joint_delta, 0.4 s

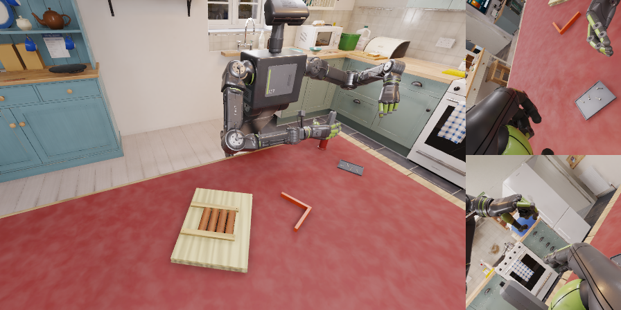R joints 46 22 -89 110 118 5 14, 273 192 189, -51 86 -3, 86 51 6, 96, tips 15 -12 123, 21 104 125, 4 106 125, -12 106 122, -28 105 102. L joints 11 71 13 113 93 -84 -40, 405 383 249, 17 13 -98, -53 85 2, 22, tips 16 -21 107, 17 -72 108, 6 -44 74, -10 -40 66, -21 -39 59. Torso joints 404. Base. Camera 945 -669 681, -72 37 -58, 43 90 3

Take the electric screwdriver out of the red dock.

R591384368460618641433500t500500500i500502500r500500500l500500500 L499500501501500500501501i500500500m500500500r500500499l500500500 B500500500
